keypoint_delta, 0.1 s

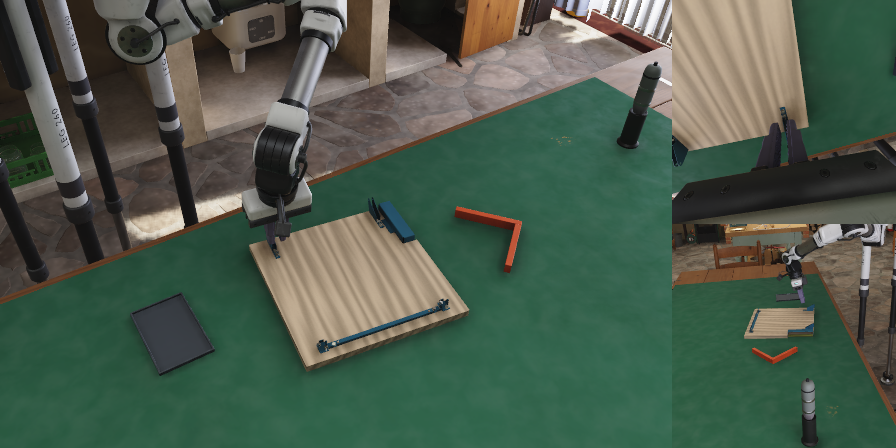R -108 823 881, -8 98 20, -92 0 -39, 10. Base. Camera 896, 0 67 74, 100 0 0

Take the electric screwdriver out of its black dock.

R500500500500500500500500500 B500500500
